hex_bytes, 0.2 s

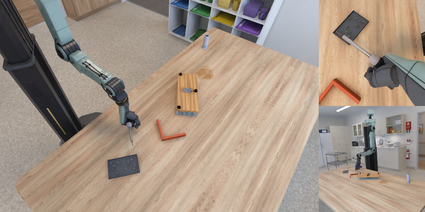R -103 899 612, 75 66 7, -62 74 -26, 0, tips 44 75 124, 27 49 78, 7 48 78, -13 45 71. Base. Camera 945, 0 78 63, 100 0 0

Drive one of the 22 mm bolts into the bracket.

7498317CA78874567BFFF800800800800800800800800800800800800800800800
